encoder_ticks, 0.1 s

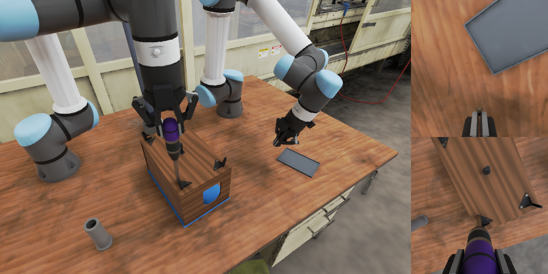R joints 25 7 82 88 90 45, 494 -69 1117, 0 0 -100, 34 94 0, 34. L joints -13 5 119 106 85 -116, 470 357 868, -28 -15 -95, 94 -23 -24, 2. Camera 861 -183 1394, -67 38 -64, 50 87 -2
2332,2123,2977,3054,3070,2561,34,1898,2108,3401,3258,3016,724,2

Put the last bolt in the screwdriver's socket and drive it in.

2332,2122,2983,3061,3069,2561,24,1932,2112,3374,3206,3031,844,0
